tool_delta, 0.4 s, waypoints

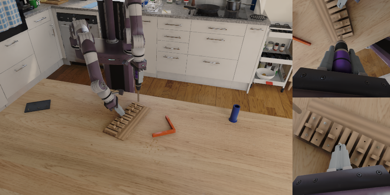R -145 839 1019, 50 86 4, 10 -1 -99, 2. L -47 660 1106, -1 100 0, -52 0 85, 36. Base. Camera 876, 0 58 81, 100 0 0

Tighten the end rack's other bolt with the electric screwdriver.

R496500504500499500498 L497496499500499499490 B500500500
